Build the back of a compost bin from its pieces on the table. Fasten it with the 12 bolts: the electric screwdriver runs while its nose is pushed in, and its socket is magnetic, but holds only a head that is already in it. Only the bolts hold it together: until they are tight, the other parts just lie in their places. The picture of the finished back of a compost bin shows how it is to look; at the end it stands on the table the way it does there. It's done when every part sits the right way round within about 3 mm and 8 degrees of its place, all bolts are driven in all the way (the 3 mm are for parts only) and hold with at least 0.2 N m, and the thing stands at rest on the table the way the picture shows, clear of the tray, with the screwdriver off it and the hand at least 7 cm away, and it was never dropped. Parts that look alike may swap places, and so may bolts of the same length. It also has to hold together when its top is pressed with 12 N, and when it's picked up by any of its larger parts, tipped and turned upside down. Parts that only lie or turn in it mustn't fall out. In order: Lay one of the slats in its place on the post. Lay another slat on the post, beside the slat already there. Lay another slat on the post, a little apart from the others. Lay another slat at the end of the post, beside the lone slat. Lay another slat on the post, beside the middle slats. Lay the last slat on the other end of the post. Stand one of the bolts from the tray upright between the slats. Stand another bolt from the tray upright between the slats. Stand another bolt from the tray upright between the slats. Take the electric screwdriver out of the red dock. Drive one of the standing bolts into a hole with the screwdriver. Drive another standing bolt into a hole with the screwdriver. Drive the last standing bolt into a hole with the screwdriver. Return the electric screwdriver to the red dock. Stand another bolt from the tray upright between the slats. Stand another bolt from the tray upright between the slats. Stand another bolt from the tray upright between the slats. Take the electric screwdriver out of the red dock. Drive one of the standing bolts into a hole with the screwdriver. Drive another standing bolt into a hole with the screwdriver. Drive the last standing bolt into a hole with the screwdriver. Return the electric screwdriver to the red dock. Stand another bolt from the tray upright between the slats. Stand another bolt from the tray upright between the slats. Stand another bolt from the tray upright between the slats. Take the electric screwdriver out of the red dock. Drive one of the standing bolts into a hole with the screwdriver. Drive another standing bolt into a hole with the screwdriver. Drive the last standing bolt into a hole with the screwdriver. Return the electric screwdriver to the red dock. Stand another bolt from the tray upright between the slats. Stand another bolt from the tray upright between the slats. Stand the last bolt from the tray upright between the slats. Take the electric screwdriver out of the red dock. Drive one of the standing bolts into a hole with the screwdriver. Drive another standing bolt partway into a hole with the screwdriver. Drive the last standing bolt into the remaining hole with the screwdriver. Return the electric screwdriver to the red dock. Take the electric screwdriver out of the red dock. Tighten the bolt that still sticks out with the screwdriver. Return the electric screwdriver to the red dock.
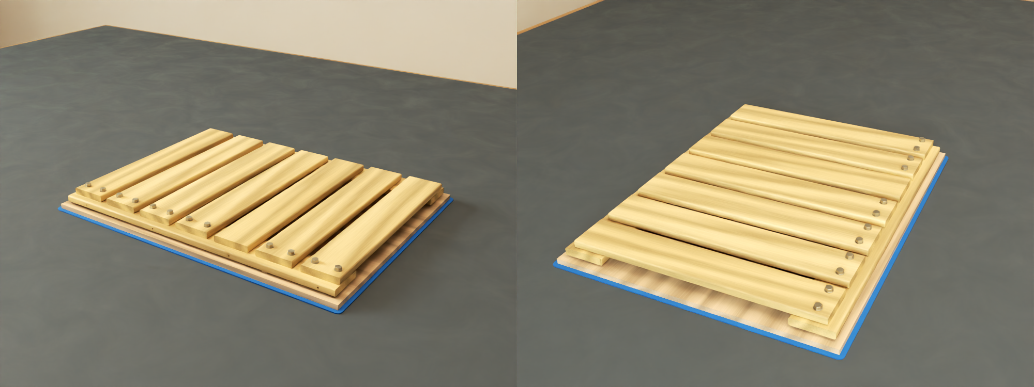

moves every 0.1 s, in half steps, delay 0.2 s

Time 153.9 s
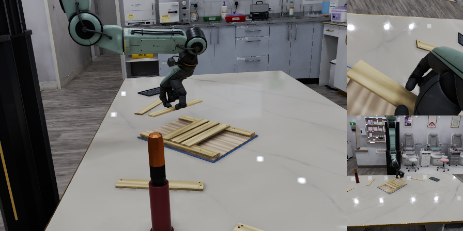C519 R493596543506599484435516574018t523530630i523580630m508555576r487552567e430518524

R495526481
R500514493497498500500
R502504499
hold
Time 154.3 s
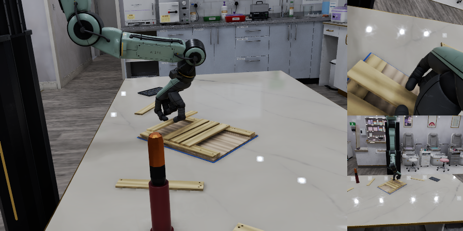C519 R491603535507598483428517567018t523530630i523580630m508555576r487552567e431518523

hold
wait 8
Rt499507497
hold
hold
